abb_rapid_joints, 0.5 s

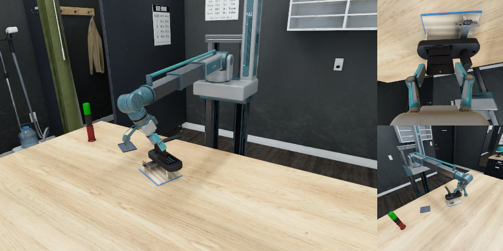R joints -4 86 219 198 13 -112 -153, 822 106 921, -44 17 -88, -36 -93 0, 66. Torso joints 690. Base. Camera 1584 741 1378, -79 -50 -35, -53 85 -2
MoveAbsJ [-4.4,86.2,219.2,198.0,12.6,-111.8,-152.8], vmax, fine, tool0;
g_MoveTo 65.5;
Set_torso [690.0];
Set_base [0.0,0.0,0.0];

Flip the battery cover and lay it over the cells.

MoveAbsJ [-4.4,85.6,220.5,199.5,12.5,-111.1,-152.9], vmax, fine, tool0;
g_MoveTo 54.9;
Set_base [0.0,0.2,0.0];
